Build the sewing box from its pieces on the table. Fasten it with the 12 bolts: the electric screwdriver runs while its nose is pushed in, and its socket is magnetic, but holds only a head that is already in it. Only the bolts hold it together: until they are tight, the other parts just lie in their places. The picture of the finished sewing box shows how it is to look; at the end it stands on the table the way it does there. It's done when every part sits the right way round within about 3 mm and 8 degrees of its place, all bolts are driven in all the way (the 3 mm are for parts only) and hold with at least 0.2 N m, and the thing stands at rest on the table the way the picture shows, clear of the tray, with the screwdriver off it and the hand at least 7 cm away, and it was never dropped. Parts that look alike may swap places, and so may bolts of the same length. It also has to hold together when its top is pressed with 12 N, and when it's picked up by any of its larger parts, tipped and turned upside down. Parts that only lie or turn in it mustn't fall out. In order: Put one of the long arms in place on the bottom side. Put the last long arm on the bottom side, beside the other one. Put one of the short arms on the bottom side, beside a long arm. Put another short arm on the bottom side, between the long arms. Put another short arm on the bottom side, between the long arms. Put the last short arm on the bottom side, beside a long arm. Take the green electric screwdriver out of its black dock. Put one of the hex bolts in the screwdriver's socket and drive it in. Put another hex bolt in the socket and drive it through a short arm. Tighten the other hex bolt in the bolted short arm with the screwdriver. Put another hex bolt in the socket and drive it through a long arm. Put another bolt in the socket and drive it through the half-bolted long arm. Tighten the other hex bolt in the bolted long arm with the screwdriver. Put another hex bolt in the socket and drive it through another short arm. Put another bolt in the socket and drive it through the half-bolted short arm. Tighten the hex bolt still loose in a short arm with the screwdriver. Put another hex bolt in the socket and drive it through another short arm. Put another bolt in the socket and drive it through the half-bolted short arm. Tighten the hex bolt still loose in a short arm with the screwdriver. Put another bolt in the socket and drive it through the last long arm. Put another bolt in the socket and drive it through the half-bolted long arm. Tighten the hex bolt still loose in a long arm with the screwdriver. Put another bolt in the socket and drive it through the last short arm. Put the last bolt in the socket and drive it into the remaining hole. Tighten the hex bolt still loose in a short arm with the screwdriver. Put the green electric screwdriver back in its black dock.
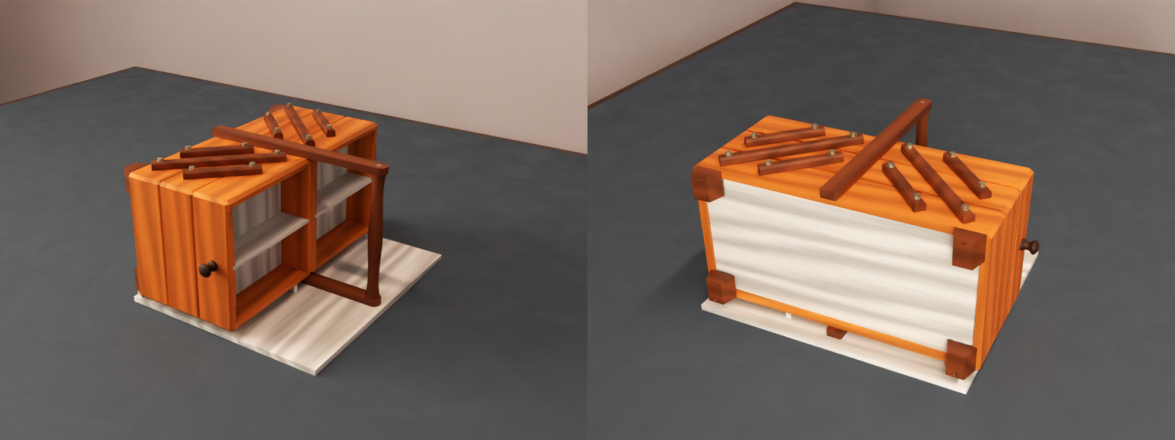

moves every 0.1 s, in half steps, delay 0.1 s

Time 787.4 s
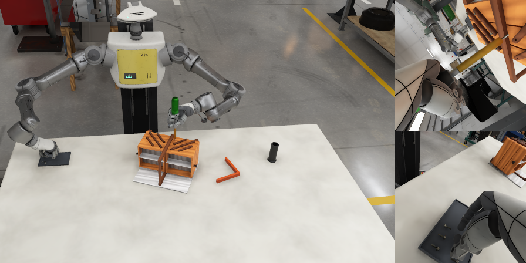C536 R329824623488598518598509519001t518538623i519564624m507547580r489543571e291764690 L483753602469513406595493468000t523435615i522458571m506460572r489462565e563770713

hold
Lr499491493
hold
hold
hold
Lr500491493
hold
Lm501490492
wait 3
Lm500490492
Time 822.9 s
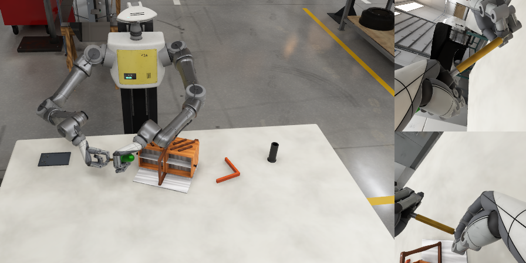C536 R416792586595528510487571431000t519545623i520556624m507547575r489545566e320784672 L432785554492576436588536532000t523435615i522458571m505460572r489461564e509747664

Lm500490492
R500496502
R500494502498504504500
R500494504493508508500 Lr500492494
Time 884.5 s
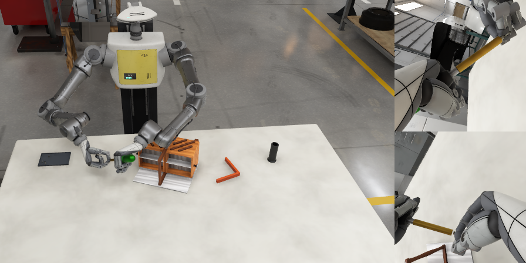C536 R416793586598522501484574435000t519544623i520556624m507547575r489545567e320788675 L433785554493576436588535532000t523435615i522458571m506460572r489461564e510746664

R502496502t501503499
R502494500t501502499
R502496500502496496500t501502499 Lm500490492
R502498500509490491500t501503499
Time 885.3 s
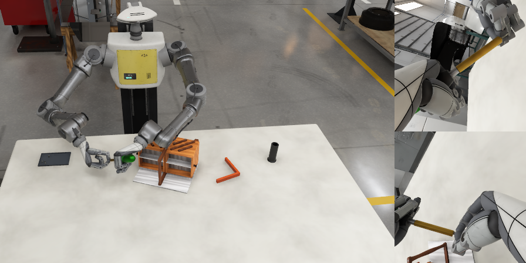C536 R416792586597524499481573434000t519544623i520556624m507547575r489545567e320786675 L433785554493576436588535532000t523435615i522458571m506460572r489461564e510746664

R502496502t501502499
R502500500502498498500t501502499
R504502498504494494500t501502499
R504498500505494492500t501503499
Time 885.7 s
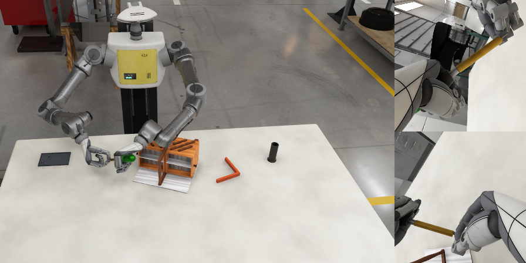C536 R416792586597525498480572433000t519544623i520556624m507547575r489545567e320787675 L433785554493576436588535532000t523435615i522458571m506460572r489461564e510746664

R504496502504496494500t501503499
R504498504t501503499
R506496504t501502499
R506496506t501502499
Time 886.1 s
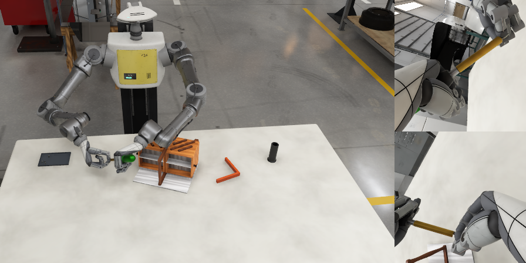C536 R417792586598522501484574435000t519544622i520556624m507547575r489545567e320787674 L433785554493576436588535532000t523435615i522458571m506460572r489461564e510746664

R504494504t501502499
R502494504t501503499
R502494502502498498500t501503499
R500496502504494496500t501503499
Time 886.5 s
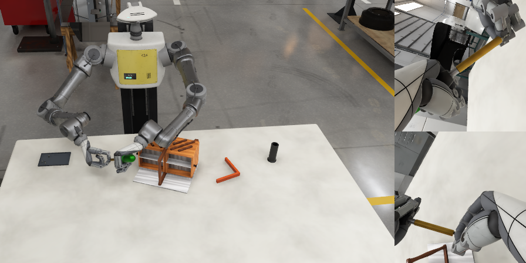C536 R417792586598522501485574435000t519544622i520556624m507547575r489545567e320786674 L433785554493576436588535532000t523435615i522458571m506460572r489461564e510746664

R500496500507490492500t501503499
R500498498511488489500t501502499 Lm499490492
R500500498t501502499
R502498500498502504500t501502499
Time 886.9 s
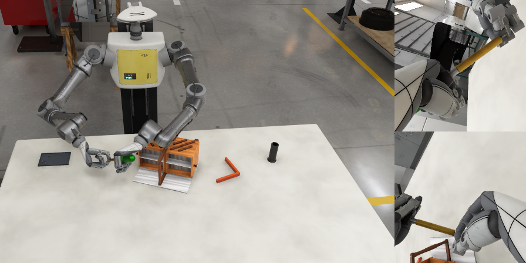C536 R417792586598515510494579439000t519544622i520556624m507547575r489545567e321785673 L433785554493576436588535532000t523435615i522458571m505460572r489461564e510746664

R504496504489512513500t501503499
R503496508483520519500t501503499 Lm500490492
R503496508483520517500t501503499
R504494506485514513500t501503499
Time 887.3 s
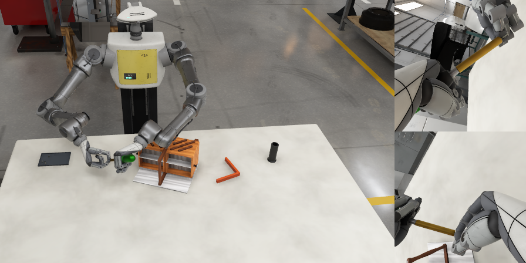C536 R417792586597525498480572433000t519544623i520556624m507547575r489545567e320787675 L433785554493576436588535532000t523435615i522458571m506460572r489461564e510745664

R504496502494506506500e502500498
R502500502504496496500
R500502502509490491500
R498502504509488489500
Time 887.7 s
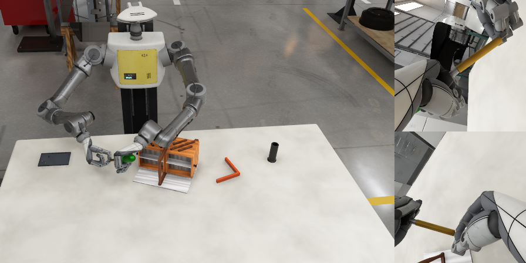C536 R417792586597526497479571433000t519544623i520556624m507547575r489545567e319786674 L433785554493576436588535532000t523435615i522458571m506460572r489461564e510746664

R496502506507492492500
R495502508
R497502508 Lm500490492
hold
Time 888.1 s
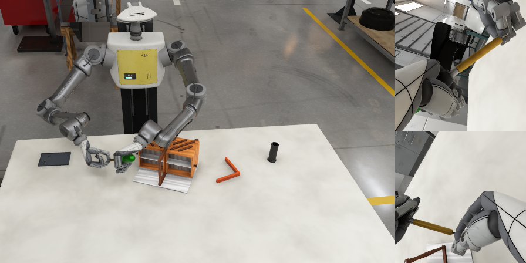C536 R416793587597522501484574434000t519544623i520556624m507547575r489545567e318786675 L433785554493576435588535532000t523435615i522458571m506460572r489461564e510745664

hold
Rt501502499
Rt501502499
Rt501502499
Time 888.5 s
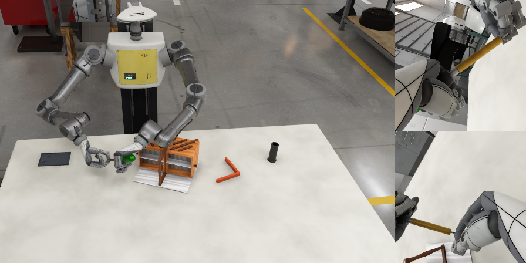C536 R416793587597522501484574434000t519544623i520556624m507547575r489545567e318786675 L433785554493576436588535532000t523435615i522458571m506460572r489461564e510746664

Rt501502499
Rt501502499
Rt501503499
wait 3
Rt501502499
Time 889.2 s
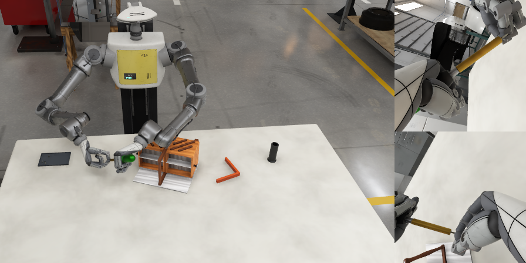C536 R416793587597522501484574434000t519544623i520556624m507547575r489545567e318786675 L433785554493576436588535532000t523435615i522458571m506460572r490461564e510746664

Rt501502499 Lm501490492
Rt501502499
Rt501503499
hold
hold
Lm500490492
hold
hold
hold
Lm499490492
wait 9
R502498502t501502499
Rt500501500i500499500 L502494504m500490491
R502498504t500499500i500501500 L504492504
R500502506 L508488501
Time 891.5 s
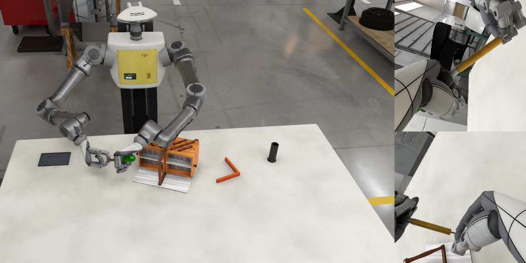C536 R416793587597522501484574434000t519544623i520556624m507547575r489545567e318786675 L433785554493576436588535532000t523435615i522458571m506460572r490461564e510745664

R495504510t500501500i500500499 L512484495
R489506515t500500499i500501500 L518480495
R481508519500504504500t499497500i499504500m500500502r500499502 L526476502498502498500
R462512530499510514500t499494500i499507500r500499503 L537466518492506493500
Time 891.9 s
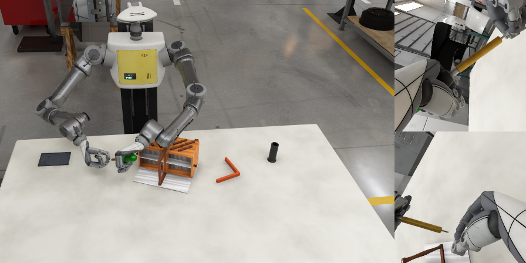C536 R413795589597524500482574435000t518543622i520557624m507547575r489544567e315787678 L437782553493576435588535531000t523435615i522458571m506460572r490461564e511745664

R441518540498516524500m500500502r500499504 L550460537487510489500
R429518549498518530500m499500502 L561454552483512485500
R422520555500520532500m499500502 L566452558481514485500
R418522555502522532500m500500502 L566452558481516485500
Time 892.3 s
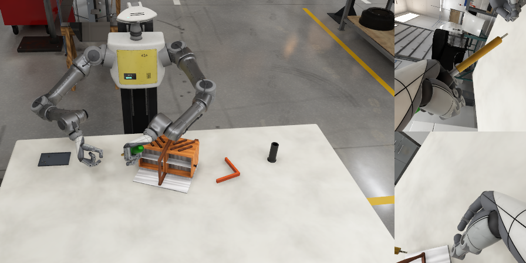C536 R399801597591540489462568437001t518538623i519563623m507547578r489543571e304785688 L448774560495569427593530521000t523435615i522458571m506460572r490461564e529739671

R418522553504522532500m500500502 L566454558483516485500m501490492
R420522553506522534500e458472531 L566456556481516487500
R420522555506522534500 L568458557481516487500
R420522553508522533500 L570460559481516487500m500490492
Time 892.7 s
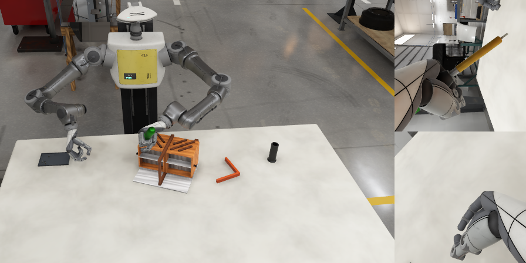C536 R377808609572564474433555450001t518538623i519564624m507547580r489543571e294780697 L463762573492556417598520504000t523435615i522458571m506460572r490461564e546740682

R417520551510522533500 L570462561479516487500
R417520551512522533500 L572470563477516488500
R418520551514522533500e477468517 L574476563477516488500
R420522551514522533500 L574480561477516488500
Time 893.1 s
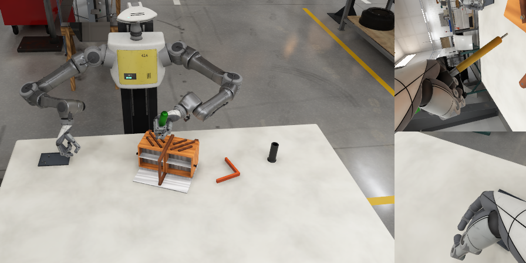C536 R359813618553579469417542464001t518538623i519564624m507547580r489543571e288773703 L476755584487543411599511491000t523435615i522458571m506460572r490461564e560746697

R418524551516522533500 L574480559475516490500
R417526549518524531500 L576484559474516492500
R419528547518524529500 L578488559474516492500m499490492
R425526543518522527500e492484505 L574496559474516492500e516568567
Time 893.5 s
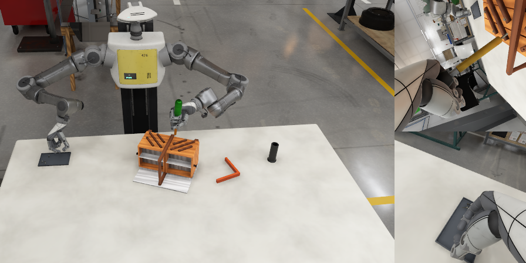C536 R339819629529592472405525483001t518538623i519564624m507547580r489543571e284769708 L492750597479527406598501478000t523435615i522458571m506460572r490461564e568758714

R433526540516518525500 L568506557476516492500
R454520529513512519500 L552518539482512495500
R475512516507508511500 L533524520490506497500
R490504505 L516518505
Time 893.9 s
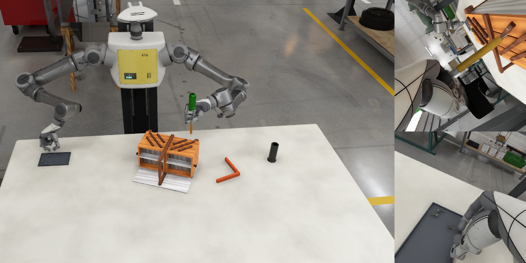C536 R325824637511597479401510497001t518538623i519564624m507547580r489543571e283767709 L505751607470512406595492469000t523435615i522458571m506460572r490461564e569770725

L504510502500500500500
hold
hold
L500498502m500490492
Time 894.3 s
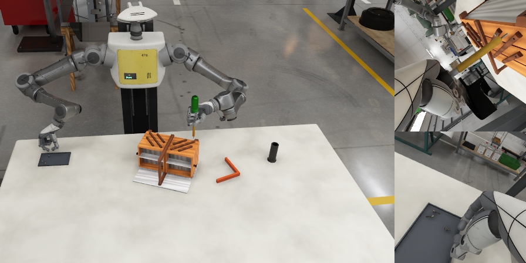C536 R325824637510597480401510497001t518538623i519564624m507547580r489543571e283767709 L505753607470512405595492469000t523435615i522458571m506460572r490461564e569771726

L500498502
hold
hold
hold
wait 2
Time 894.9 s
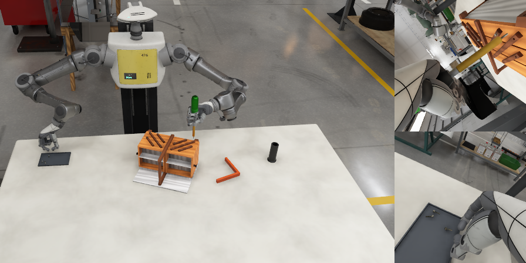C536 R325824637510597480401510497001t518538623i519564624m507547580r489543571e283767709 L505753607470512405595492469000t523435615i522458571m506460572r490461564e569771726

hold
L500498502502500500500
hold
hold
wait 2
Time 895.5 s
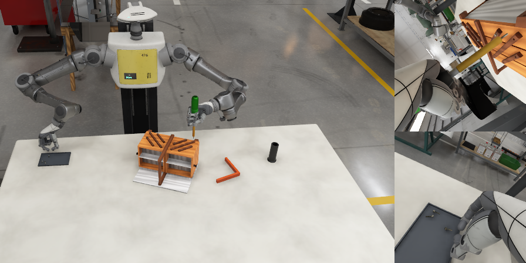C536 R325824637510597480401510497001t518538623i519564624m507547580r489543571e283767709 L505753607470512405595492469000t523435615i522458571m506460572r490461564e569771725

hold
hold
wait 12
R500500502500498500500t500502500i500499500
R498502498500492500500t500503499i500498499 L500496500
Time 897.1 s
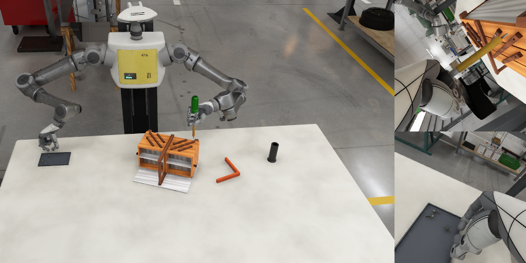C536 R325824637510597480401510497001t518538623i519564624m507547580r489543571e283767709 L505753607470512405595492469000t523435615i522458571m506460572r490461564e569771725

R495504492500482500500m500500498r500500498 L500498494
R491510483500466500500t500502499i500498499m500500497r500500497 L501498492
R489516479500456500500m500500497 L501500490m500490493
R493516486500466500500t500501500m500500497r500501498 L501500492
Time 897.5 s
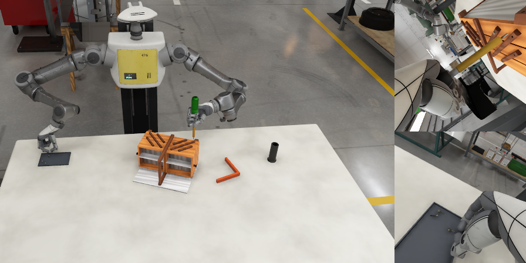C536 R323827633514598484404510474000t518541622i519562623m507547577r489543568e280763712 L506754605470512405595492469000t523435615i522458571m506460572r490461564e568772724

R496512494498482500500 L498502494
R498508498498492500500 L500502498
R498504500i500499500r500500499 L500502500
Rt500498500i500500501m500499504r500499504 L502502502m500490492
